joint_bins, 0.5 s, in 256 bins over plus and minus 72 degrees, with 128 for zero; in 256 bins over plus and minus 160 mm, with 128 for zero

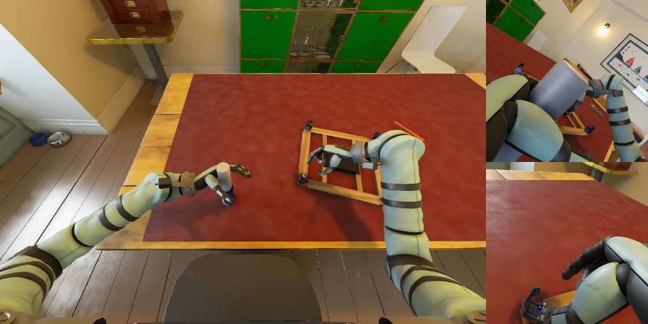R joints 20 30 13 112 108 -114 37, 445 -239 85, -25 44 -86, 87 49 0, 24, tips 13 14 104, 13 65 105, 5 36 62. L joints 24 47 -38 124 126 -31 26, 342 10 167, -49 -87 1, -87 49 0, 67, tips 15 4 105, 18 -71 107, 3 -81 106. Torso joints 194. Base. Head 0 46. Camera 167 0 541, 55 0 -84, 0 -100 0

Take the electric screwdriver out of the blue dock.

128 128 128 128 128 128 128 76 128 128 128 128 128 128 128 128 128 128 128 128 128 128 128 128 0 134 99 111 128 135 93 129 148 90 128 128 128 128 128 128
